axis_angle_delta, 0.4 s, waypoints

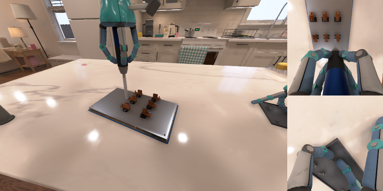R 490 -519 3, -1 0 -100, -95 31 0, 12, tips 0 -13 111, 92 0 112, 0 13 111, -96 0 108. L 443 91 196, 0 0 -100, -91 -41 0, 23, tips 0 19 122, 18 0 122, 0 -18 121, -19 0 122. Base. Camera 166 7 262, 83 7 -56, 8 -100 0

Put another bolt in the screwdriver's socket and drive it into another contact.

right position: 0.2 0.0 -0.3; rotation: -0.02 0.00 1.00 2.7; gripper: 1.3; thumb: 0.0 -0.1 0.1; index: 0.3 0.0 -0.3; middle: 0.0 0.0 0.0; ring: 0.0 0.0 0.0
left position: 0.0 0.0 0.0; gripper: 0.9; thumb: 0.0 -2.9 -2.1; index: -4.0 0.0 -3.5; middle: 0.0 3.9 -3.3; ring: 4.0 0.0 -3.4
base: 0.0 0.0 0.0
